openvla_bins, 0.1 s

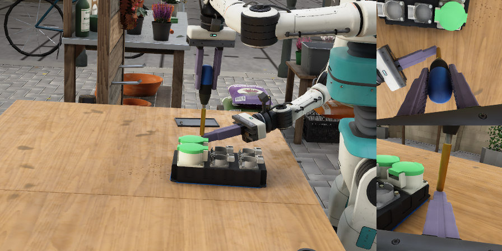R 53 37 1846, -91 24 -33, -39 -27 88, 0. L 50 -117 1794, -9 92 38, -98 -1 -22, 36. Base. Camera 1363, 6 -96 -27

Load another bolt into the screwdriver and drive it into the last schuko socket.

128 128 128 128 128 128 28 128 128 128 128 128 128 52 128 128 128
